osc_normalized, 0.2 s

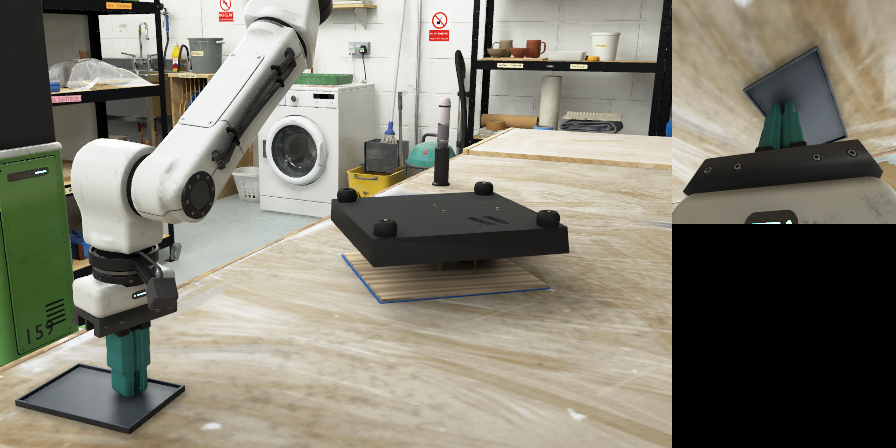R 594 -364 18, -6 0 -100, -21 -98 1, 6. Base. Camera 1117 -863 375, -46 85 -26, 88 47 0

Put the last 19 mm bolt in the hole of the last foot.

[0.012, 0.050, 0.063, 0.002, -0.030, 0.139, 1.00, 0.000, 0.000, 0.000]
